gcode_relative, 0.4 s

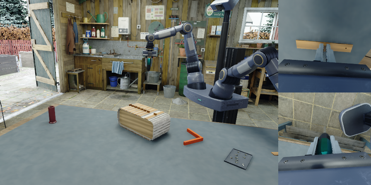R 454 -301 337, 1 0 -100, -96 28 -1, 31. L 75 669 17, 0 -1 -100, -94 34 0, 7. Base. Camera 1131 1214 567, -35 -89 -28, -93 36 3

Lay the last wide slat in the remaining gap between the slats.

T1 G91 G1 X0.0 Y0.0 Z0.0 A0.0 B0.0 C0.0 S0.0
T2 G91 G1 X27.4 Y-20.4 Z28.8 A0.1 B-0.4 C-4.4 S0.0
